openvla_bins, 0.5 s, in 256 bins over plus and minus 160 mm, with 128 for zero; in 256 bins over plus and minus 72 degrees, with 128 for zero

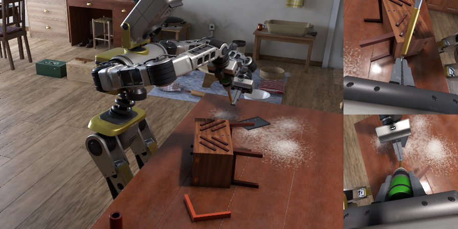R 227 -135 1667, 27 54 80, 86 23 -45, 37. L 277 -53 1803, -40 86 -32, -86 -23 45, 2. Base. Camera 885, 2 -91 -41

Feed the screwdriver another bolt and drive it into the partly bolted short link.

132 131 136 128 128 128 0 128 128 128 128 128 128 1 128 128 128
